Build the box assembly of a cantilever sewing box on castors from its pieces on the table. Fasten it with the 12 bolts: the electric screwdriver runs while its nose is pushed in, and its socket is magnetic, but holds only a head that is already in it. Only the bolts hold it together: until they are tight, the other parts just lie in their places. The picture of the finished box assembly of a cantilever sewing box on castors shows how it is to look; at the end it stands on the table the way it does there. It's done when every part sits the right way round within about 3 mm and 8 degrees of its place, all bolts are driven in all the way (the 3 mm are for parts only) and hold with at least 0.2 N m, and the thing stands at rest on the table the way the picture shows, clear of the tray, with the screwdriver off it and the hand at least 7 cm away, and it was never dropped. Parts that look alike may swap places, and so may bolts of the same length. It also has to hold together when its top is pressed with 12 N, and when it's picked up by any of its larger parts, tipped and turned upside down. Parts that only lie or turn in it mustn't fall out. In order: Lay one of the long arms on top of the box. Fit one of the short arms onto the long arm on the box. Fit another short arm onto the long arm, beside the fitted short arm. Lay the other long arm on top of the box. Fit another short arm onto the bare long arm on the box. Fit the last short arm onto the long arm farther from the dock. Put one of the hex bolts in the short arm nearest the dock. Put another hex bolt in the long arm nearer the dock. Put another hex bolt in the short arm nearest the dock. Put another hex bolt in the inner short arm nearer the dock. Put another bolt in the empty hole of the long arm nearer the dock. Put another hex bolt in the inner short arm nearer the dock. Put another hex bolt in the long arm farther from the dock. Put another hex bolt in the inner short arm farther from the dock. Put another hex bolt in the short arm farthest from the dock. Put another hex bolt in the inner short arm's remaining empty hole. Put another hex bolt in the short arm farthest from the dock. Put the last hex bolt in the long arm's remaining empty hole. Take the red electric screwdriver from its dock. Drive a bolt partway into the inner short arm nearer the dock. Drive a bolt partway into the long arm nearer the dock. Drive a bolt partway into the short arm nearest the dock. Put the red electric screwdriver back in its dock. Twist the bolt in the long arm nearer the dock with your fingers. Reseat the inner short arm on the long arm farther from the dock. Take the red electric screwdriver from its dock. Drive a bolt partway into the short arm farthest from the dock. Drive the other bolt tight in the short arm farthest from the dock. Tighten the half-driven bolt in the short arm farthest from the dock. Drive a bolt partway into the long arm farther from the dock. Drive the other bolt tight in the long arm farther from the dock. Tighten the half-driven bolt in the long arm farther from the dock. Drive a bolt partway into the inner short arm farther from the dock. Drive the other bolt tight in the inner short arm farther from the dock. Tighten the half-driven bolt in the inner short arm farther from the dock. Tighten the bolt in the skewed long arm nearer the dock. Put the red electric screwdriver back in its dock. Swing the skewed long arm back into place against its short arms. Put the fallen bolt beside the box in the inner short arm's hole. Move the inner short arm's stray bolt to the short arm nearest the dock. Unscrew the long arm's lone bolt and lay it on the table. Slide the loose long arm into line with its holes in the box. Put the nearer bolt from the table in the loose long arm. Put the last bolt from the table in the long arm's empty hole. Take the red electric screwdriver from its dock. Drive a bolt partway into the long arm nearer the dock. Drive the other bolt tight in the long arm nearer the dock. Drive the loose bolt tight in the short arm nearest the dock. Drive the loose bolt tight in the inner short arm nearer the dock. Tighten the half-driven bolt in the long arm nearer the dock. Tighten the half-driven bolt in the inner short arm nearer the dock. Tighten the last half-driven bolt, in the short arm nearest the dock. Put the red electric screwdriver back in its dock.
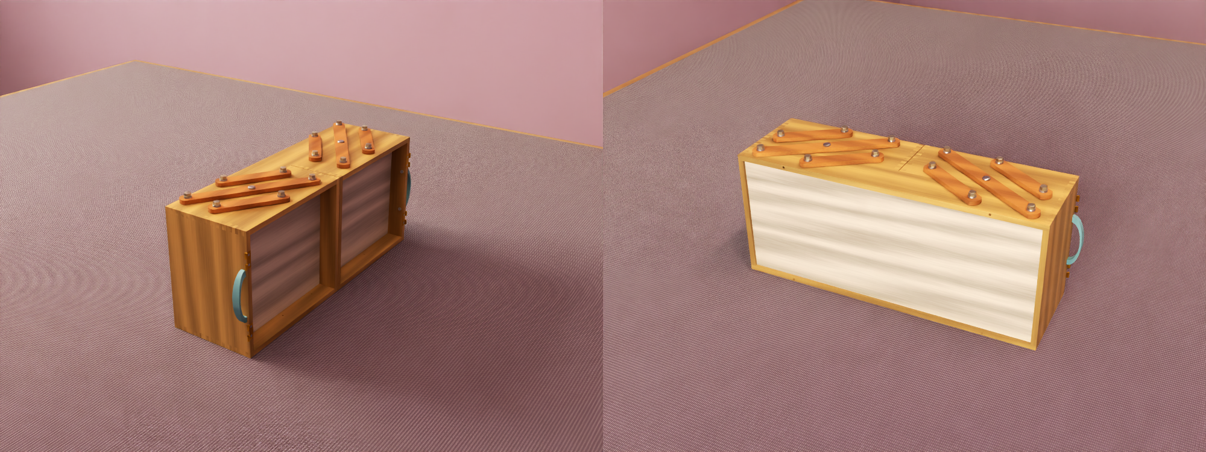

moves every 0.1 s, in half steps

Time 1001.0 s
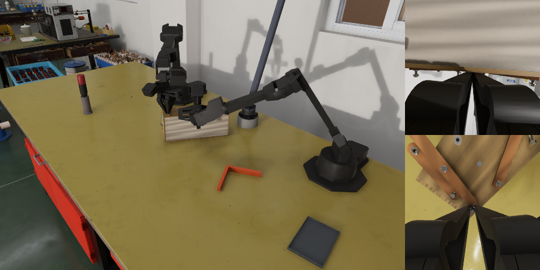C530 R464634518498600499587501451006 L497639530495540592400496497000

R493484501499372502500
R493486501499372502500
R493486501499372502500
R493486501497380501500
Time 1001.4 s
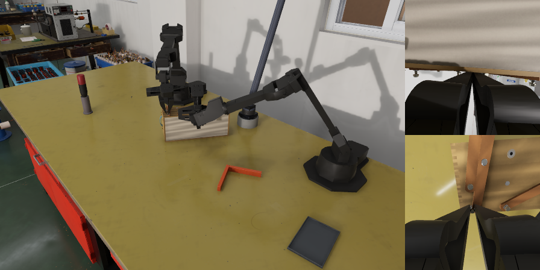C530 R464634518499600499597501524006 L497639530495540592400496497000

R493486501498416499500
R494486499498456499500
hold
hold
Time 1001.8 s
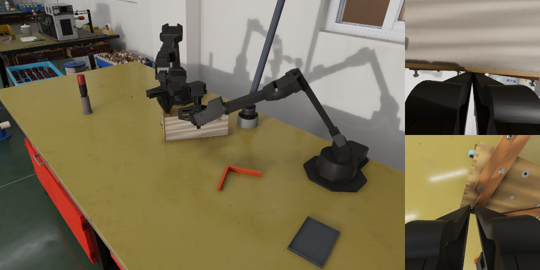C530 R464634518500600499582501558006 L497639530495540592400496497000

hold
hold
hold
hold
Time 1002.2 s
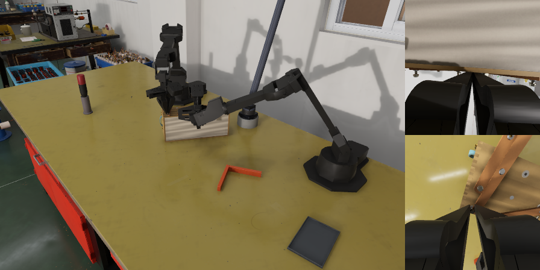C530 R464634518500600499581501558006 L497639530495540592400496497000

hold
hold
hold
hold
